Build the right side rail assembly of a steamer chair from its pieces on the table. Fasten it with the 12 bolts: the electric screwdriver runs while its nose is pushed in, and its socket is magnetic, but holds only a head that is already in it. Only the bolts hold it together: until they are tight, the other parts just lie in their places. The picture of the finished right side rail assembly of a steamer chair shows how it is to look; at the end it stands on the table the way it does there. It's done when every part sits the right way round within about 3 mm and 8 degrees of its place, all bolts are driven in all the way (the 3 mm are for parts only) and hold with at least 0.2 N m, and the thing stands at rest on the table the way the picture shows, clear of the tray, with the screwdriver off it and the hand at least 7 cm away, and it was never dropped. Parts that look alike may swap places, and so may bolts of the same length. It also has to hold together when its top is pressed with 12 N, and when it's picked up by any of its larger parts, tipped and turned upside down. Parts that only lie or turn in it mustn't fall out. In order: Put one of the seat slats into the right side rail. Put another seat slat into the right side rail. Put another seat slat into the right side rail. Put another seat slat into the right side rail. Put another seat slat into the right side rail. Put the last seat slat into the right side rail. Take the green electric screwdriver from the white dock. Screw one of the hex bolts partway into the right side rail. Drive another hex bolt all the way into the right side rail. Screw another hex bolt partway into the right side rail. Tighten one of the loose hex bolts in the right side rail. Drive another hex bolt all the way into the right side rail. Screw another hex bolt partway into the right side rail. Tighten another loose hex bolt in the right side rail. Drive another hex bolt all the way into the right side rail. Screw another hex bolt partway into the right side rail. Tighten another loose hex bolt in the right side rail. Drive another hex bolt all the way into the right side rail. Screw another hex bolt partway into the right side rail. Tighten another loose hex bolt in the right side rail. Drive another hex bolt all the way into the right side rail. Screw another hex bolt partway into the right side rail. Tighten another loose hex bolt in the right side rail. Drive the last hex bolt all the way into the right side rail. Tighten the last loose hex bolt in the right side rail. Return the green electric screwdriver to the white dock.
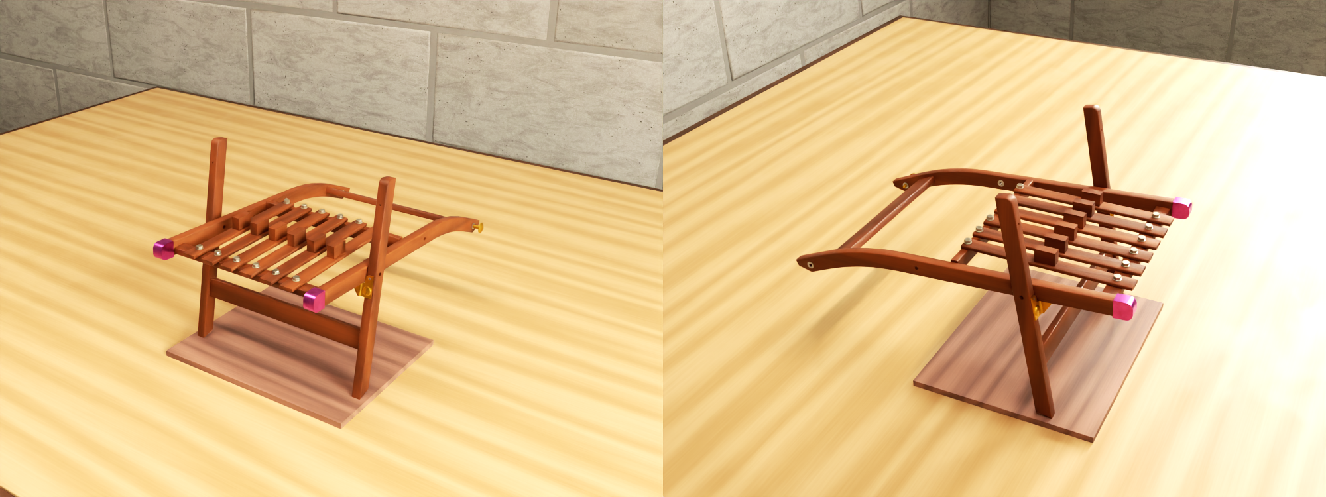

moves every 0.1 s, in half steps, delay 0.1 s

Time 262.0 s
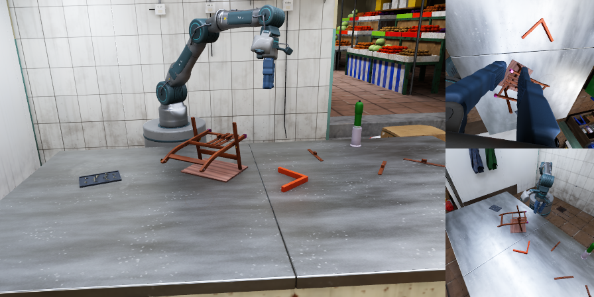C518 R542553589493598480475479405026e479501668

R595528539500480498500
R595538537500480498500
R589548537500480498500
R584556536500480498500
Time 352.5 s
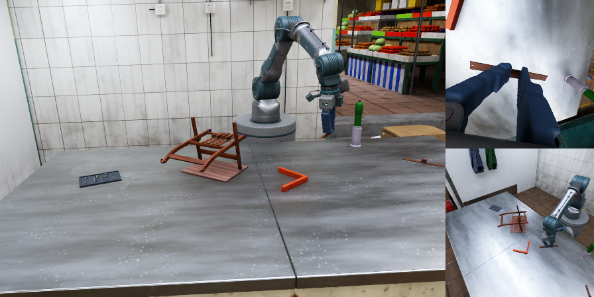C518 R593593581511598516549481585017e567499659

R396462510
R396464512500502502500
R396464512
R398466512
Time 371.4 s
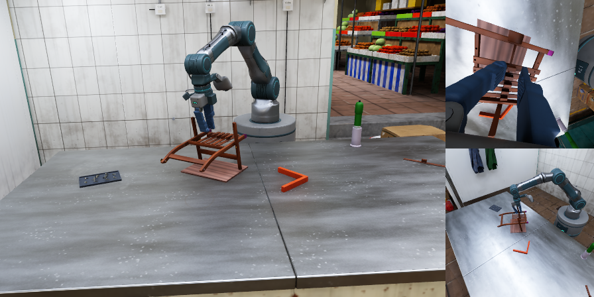C518 R484592591513598517552479583026e519504661

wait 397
R503494503
R505478503
R511460502
R535448500500502500500
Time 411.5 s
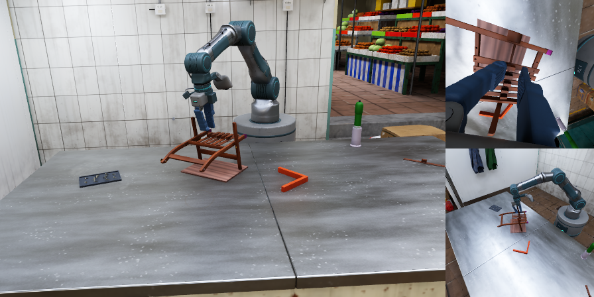C518 R485588591513598517552479583026e520503662

R566450499500506502500
R594464498499516506500
R608480497500524510500
R610492497498530511500
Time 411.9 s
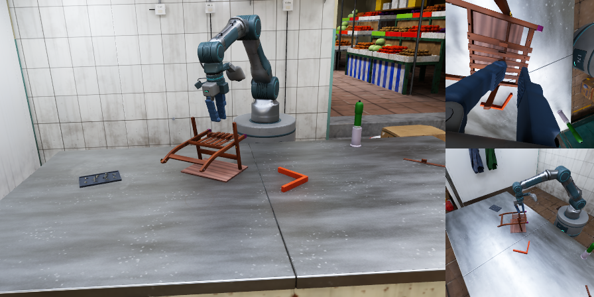C518 R501581590510598516561481577026e529496666

R608500497498530511500
R609502499498528509500
R613504498497526507500
R612504496495526505500
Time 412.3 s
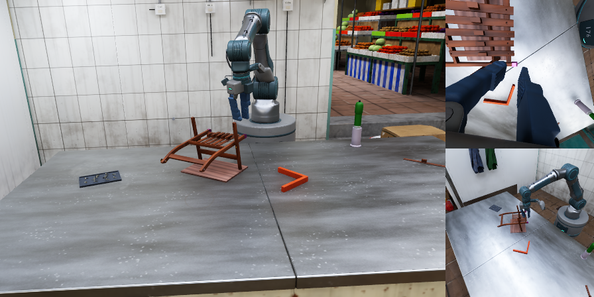C518 R520582589506599513575487565026e538492669

R612506496495526505500
R612506496495526505500
R612508496495526503500
R610510497494524501500
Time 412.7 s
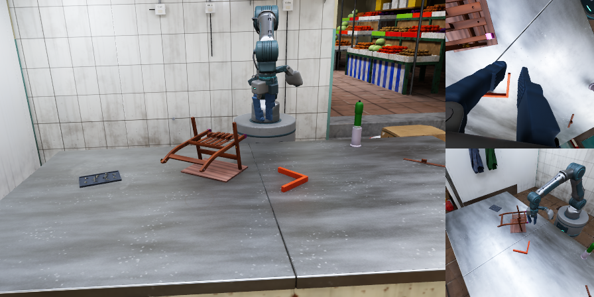C518 R546584588503600509587493548026e550489672

R611510499494524501500
R611510499494524501500
R610510497494524501500
R608510497494524499500
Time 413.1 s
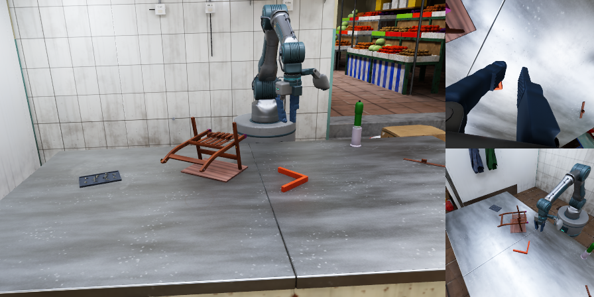C518 R568586587502600505595497532026e559488673

R608512497496524499500
R610510497496524499500
R610510497496522499500
R610510497493522497500
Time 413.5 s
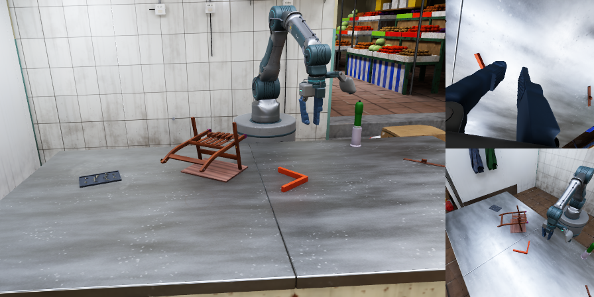C518 R591589586502600502599498516026e568490671

R608512495493524497500
R608512495493524496500
R608514497495522495500
R608512497495522495500
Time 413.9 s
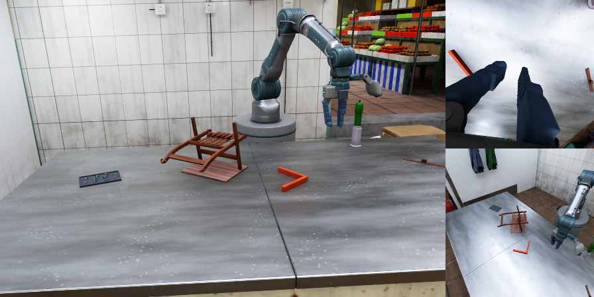C518 R610592585503600498600497501026e575493670

R608512497495524495500
R608510495495524495500
R608512497496524493500
R610514497496524493500
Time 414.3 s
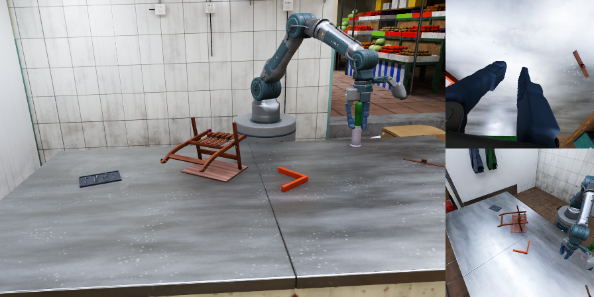C518 R633595584504600494599495484026e585498667

R608514497496526493500
R608512497496526491500
R606512496496526491500
R606514496498526490500
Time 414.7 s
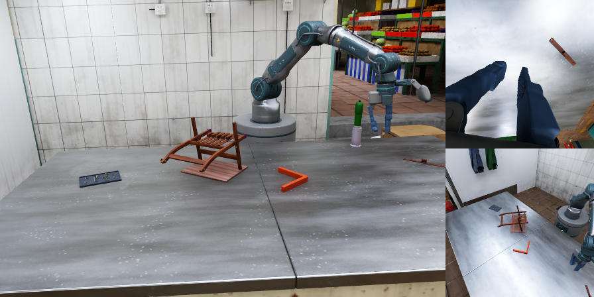C518 R658598583508599491593489464026e599509663

R607516493497526488500
R610518495499528488500
R608518497499530488500
R606526498499528488500
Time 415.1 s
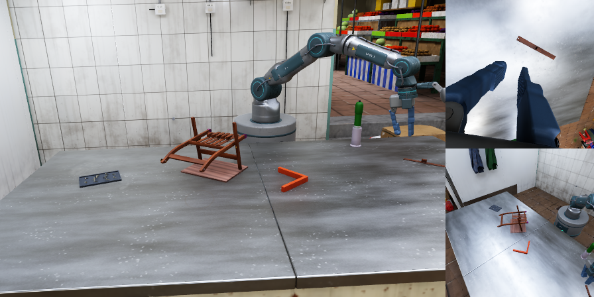C518 R680602581512599489583484447026e611523660

R600532497499524488500
R580546498
R553556498499504496500
R527560500
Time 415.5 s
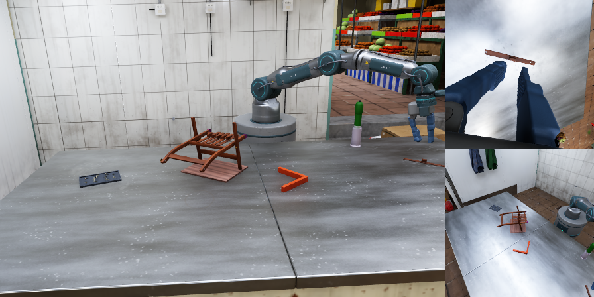C518 R696610581515598487576480438026e619538658

R509552502
R499542502
R495530503
R497516503
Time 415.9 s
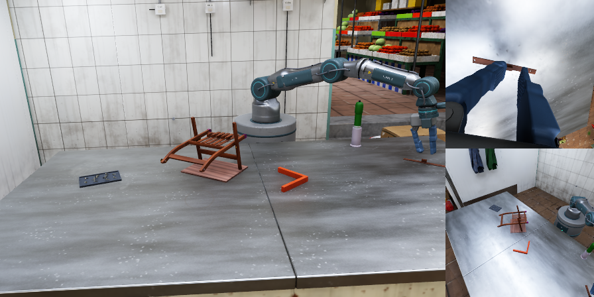C518 R699622581516598487576480438026e622546656

hold
hold
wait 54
R494502501
R492510502
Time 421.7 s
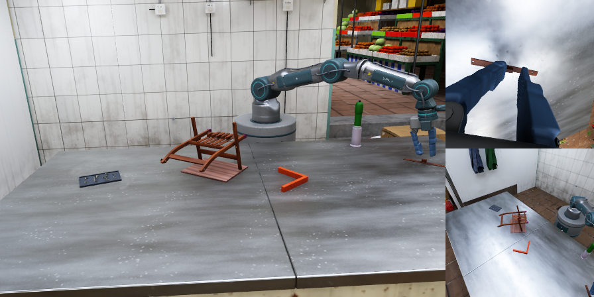C518 R699622580516598487576479438026e622546656

R490518502
R490520502500502500500
R492520502
R493518504
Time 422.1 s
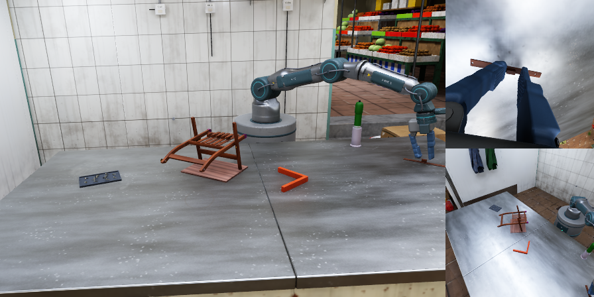C518 R697626580516598487575479437026e622546656

R495514505
R497508503
R497506503
R499504502500500500486
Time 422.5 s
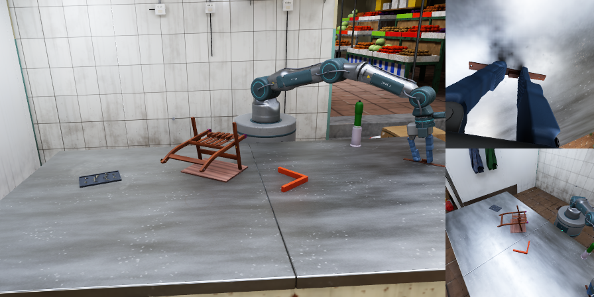C518 R697629581516598487575479437026e622546656

R499504502
hold
hold
hold
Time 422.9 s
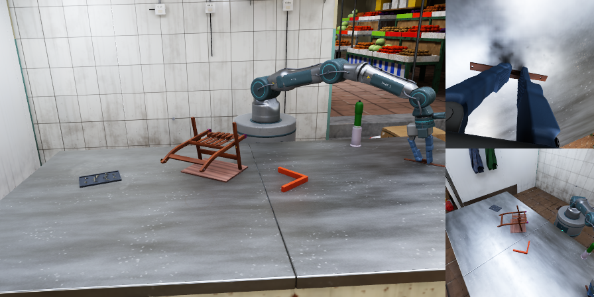C518 R697630581516598487575480437017e622546656

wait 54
R499500502
R499486502
R497466503498498500500
R486436503499492502500
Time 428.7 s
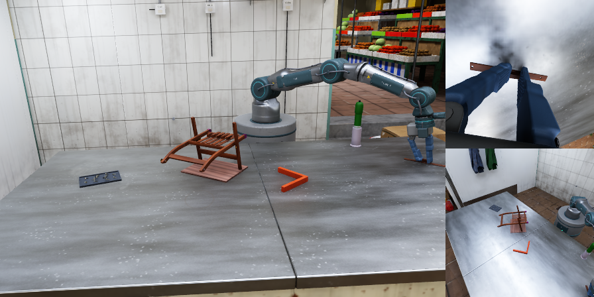C518 R697627580516598487575479438017e621545656

R473414506499484504500
R450408506499480506500
R432412510498478509500
R416424509500478510500
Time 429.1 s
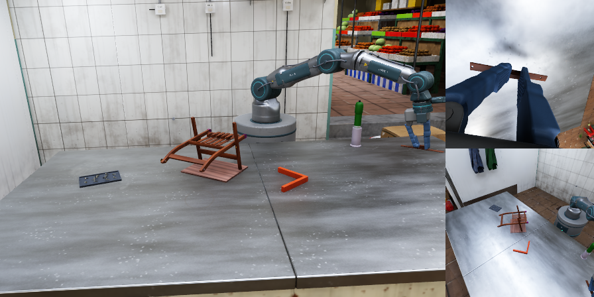C518 R688611581513598487584482448017e616531659

R410432509500478510500
R403444506502478510500
R399448507502478508500
R395456506502478508500
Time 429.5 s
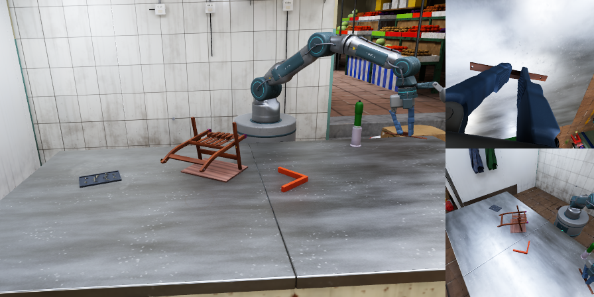C518 R670599583510599489592487462017e605514662

R393460507502478508500
R395464508502478508500
R395466508504480507500
R393470507504480507500
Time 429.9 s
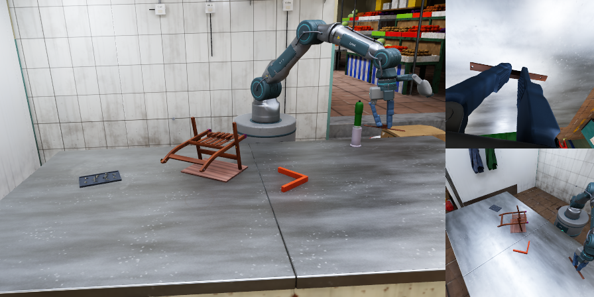C518 R651593584507599491596491475017e596505665

R391474507504480507500
R389476508503480505500
R389478510505480505500
R389480508505480505500
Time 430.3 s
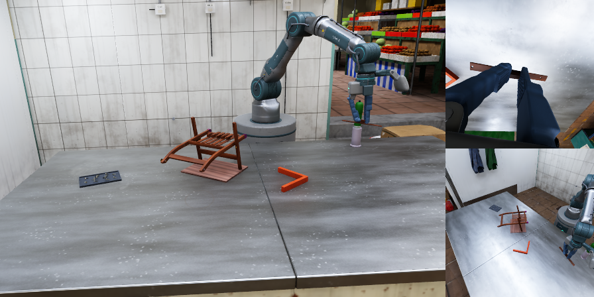C518 R627587585505600494599495491017e582495670

R389480508505480505500
R389482508503480503500
R389484508505480503500
R389486508505480503500
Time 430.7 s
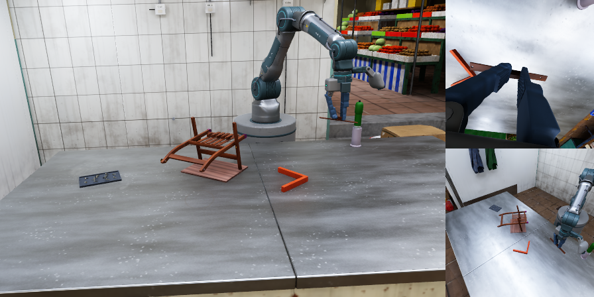C518 R607585586504600497600497504017e575491673

R389486508505480503500
R389486508505480503500
R389488508505480503500
R389490508504480501500
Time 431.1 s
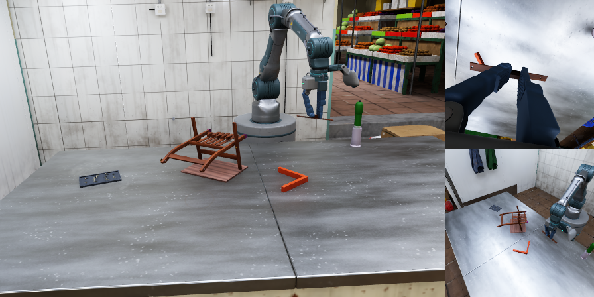C518 R582582588502600501598497520017e563487676

R389490510504480501500
R389492510504480501500
R391494507504480501500
R391494507504480501500
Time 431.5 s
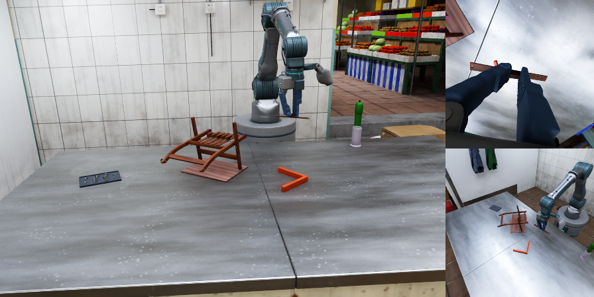C518 R560581589503600504594496534017e555486677

R391496507506480499500
R391496507506480499500
R391500507504480499500
R393500507504480499500
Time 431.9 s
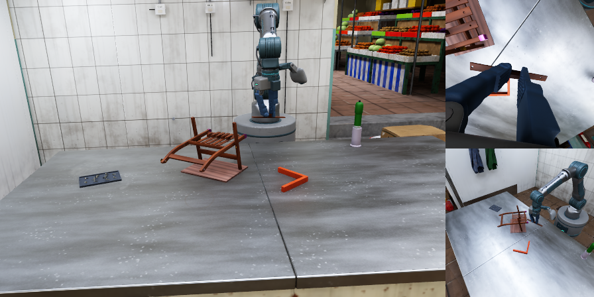C518 R538581590504600508588493547017e547487675

R393500507503480497500
R390502505503478497500
R391504507503478497500
R393508507503478497500
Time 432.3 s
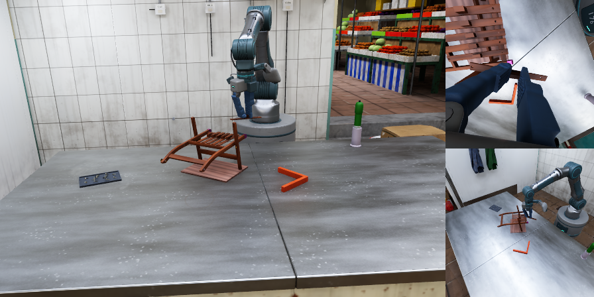C518 R515582591506599511579489560017e538490672

R393510507503478495500
R395512506503478495500
R397512506503476495500
R407516505503476495500
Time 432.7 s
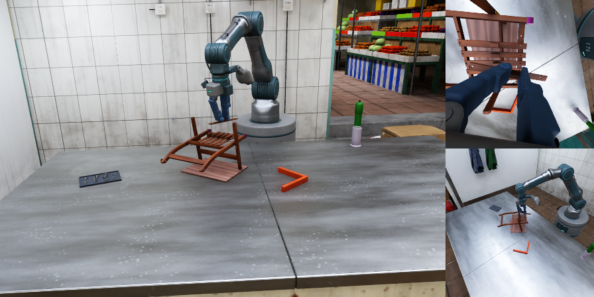C518 R493584592508599514568484572017e527496667

R417520505503476493500
R436526507503478493500
R456528506501480494500
R479526505501488496500
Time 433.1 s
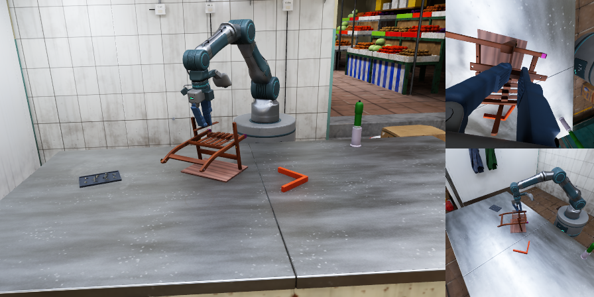C518 R479590593511598518554479581017e518504663

R493524504500494498500
R500516502
hold
hold
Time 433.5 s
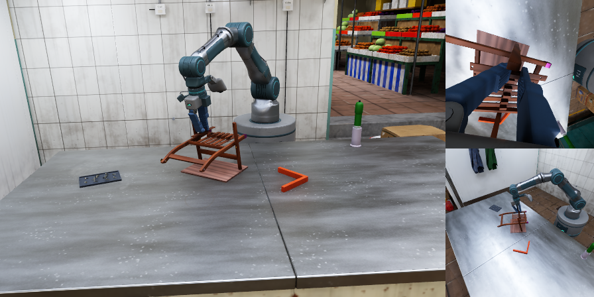C518 R478594593512598518552479583017e516505662

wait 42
R503500503
R505506503498502500500
R507512503
R505514503
